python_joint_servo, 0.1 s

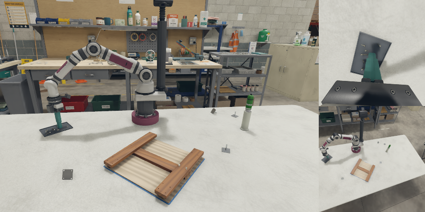R joints 81 56 78 -15 54 -56, 72 -484 778, 0 0 -100, 64 77 0, 0. Camera 1093 -66 1278, -92 13 -36, 13 99 2
arm.servo_j([1.421, 0.978, 1.354, -0.256, 0.949, -0.974])
arm.gripper.move(0.000)

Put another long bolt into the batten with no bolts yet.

arm.servo_j([1.418, 0.962, 1.360, -0.260, 0.962, -1.006])
